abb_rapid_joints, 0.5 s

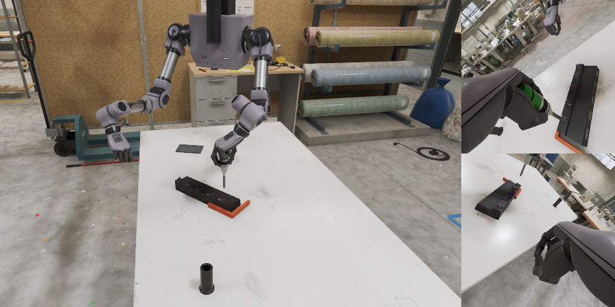R joints 28 6 74 38 -83 -60, 579 -230 143, -1 -1 -100, 50 86 -1, 0, tips 15 41 108, 21 50 109, 5 44 70, -11 41 62, -27 38 56. L joints 28 9 90 40 -95 -48, 567 231 231, -2 -2 -100, -54 84 -1, 29, tips 14 -24 124, 22 -68 125, 5 -68 126, -12 -43 56, -28 -40 51. Torso joints 563. Base. Camera 1614 621 831, -84 -29 -45, -34 94 2
T_ROB_R: MoveAbsJ [28.0,6.3,73.7,37.6,-83.4,-59.9], vmax, fine, tool0;
T_ROB_R: g_MoveTo 0.0;
T_ROB_R: Set_thumb [15.0,41.4,108.1];
T_ROB_R: Set_index [21.1,49.8,109.1];
T_ROB_R: Set_middle [5.0,43.6,70.3];
T_ROB_R: Set_ring [-11.5,41.1,61.7];
T_ROB_R: Set_little [-27.2,38.1,56.3];
T_ROB_L: MoveAbsJ [27.6,8.6,90.0,40.5,-95.4,-47.6], vmax, fine, tool0;
T_ROB_L: g_MoveTo 28.8;
T_ROB_L: Set_thumb [14.3,-24.2,124.3];
T_ROB_L: Set_index [22.4,-68.1,125.3];
T_ROB_L: Set_middle [5.0,-68.0,125.5];
T_ROB_L: Set_ring [-11.8,-42.9,55.8];
T_ROB_L: Set_little [-27.7,-40.1,50.6];
Set_torso [562.9];
Set_base [0.0,0.0,0.0];

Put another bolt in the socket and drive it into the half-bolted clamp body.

T_ROB_R: MoveAbsJ [28.0,6.3,73.6,37.6,-83.3,-59.9], vmax, fine, tool0;
T_ROB_R: g_MoveTo 0.6;
T_ROB_R: Set_thumb [15.4,42.1,107.9];
T_ROB_R: Set_index [21.2,49.0,108.6];
T_ROB_R: Set_middle [5.0,43.6,70.4];
T_ROB_R: Set_ring [-11.5,41.0,61.8];
T_ROB_R: Set_little [-27.2,38.0,56.4];
T_ROB_L: MoveAbsJ [25.8,8.6,87.9,40.7,-91.6,-50.1], vmax, fine, tool0;
T_ROB_L: g_MoveTo 13.6;
T_ROB_L: Set_thumb [18.3,-56.2,112.3];
T_ROB_L: Set_index [22.4,-52.1,120.3];
T_ROB_L: Set_middle [4.0,-50.9,118.5];
T_ROB_L: Set_ring [-11.6,-43.0,55.7];
T_ROB_L: Set_little [-27.5,-40.2,50.5];
